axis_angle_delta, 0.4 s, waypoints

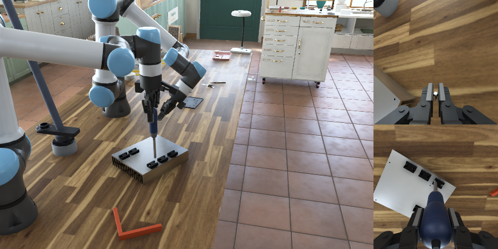R 439 -84 262, 0 -2 -100, 0 -100 2, 34. L 367 249 92, -56 -34 -75, 4 90 -44, 6. Camera 802 -1122 781, -20 87 -46, 97 22 0

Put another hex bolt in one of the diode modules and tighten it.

right position: 0.0 0.0 0.1; rotation: -0.32 0.95 0.01 0.1; gripper: 2.4
left position: -1.3 -15.2 0.9; rotation: 0.22 0.82 0.53 25.4; gripper: 0.7
